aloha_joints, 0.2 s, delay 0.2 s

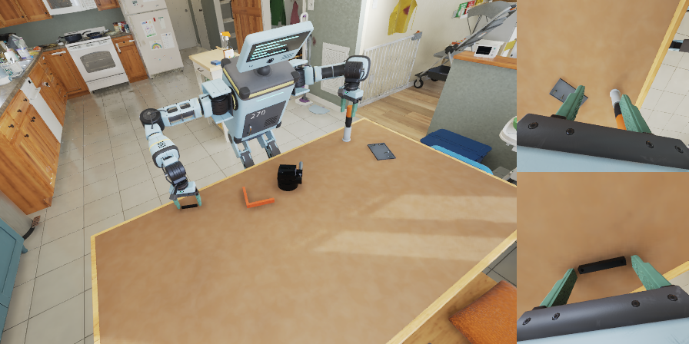R joints 106 100 -99 105 87 -67 30, 328 -588 774, 0 0 -100, -42 -91 0, 93. L joints 127 58 -78 115 102 -105 148, 447 284 1009, 0 0 -100, -100 1 0, 60. Torso joints 370. Base. Camera 1265 -639 1617, -70 33 -63, 50 86 -11
[2.225, 1.021, -1.368, 2.005, 1.778, -1.827, 2.578, 0.55, 1.844, 1.741, -1.728, 1.825, 1.511, -1.176, 0.531, 0.85, 0.370, 0.000, 0.000, 0.000]

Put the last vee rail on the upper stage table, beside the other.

[2.225, 1.021, -1.368, 2.005, 1.778, -1.827, 2.578, 0.55, 1.842, 1.743, -1.726, 1.832, 1.503, -1.174, 0.536, 0.32, 0.370, 0.000, 0.000, 0.000]
